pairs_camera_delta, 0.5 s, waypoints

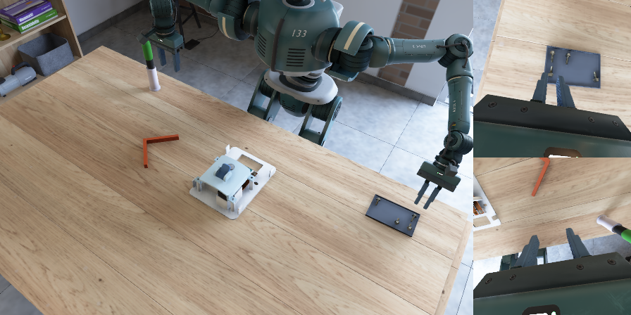R -230 -320 1303, 0 67 75, -82 -43 38, 53. L 576 141 1173, -38 88 27, -78 -47 41, 18. Base. Camera 1027, 0 -66 -75

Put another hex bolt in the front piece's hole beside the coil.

R: rotation rx=+0.1 ry=+0.0 rz=+0.1 | L: position x=-15 y=+33 z=+13 rotation rx=+0.0 ry=+0.7 rz=+0.0 | base forward=+0 left=+0 turn_left=+0.0
